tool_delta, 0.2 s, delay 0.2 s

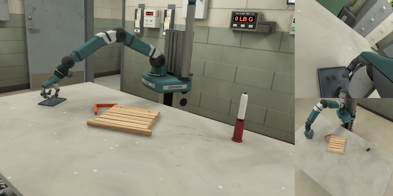R -531 473 1421, 2 100 -2, -88 1 -48, 2, tips 18 35 106, 18 59 107, 6 44 72. Base. Camera 501, 2 29 96, 100 -6 0

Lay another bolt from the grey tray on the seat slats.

R492509510499500500499t500500500i500500500m500500499 B500500500
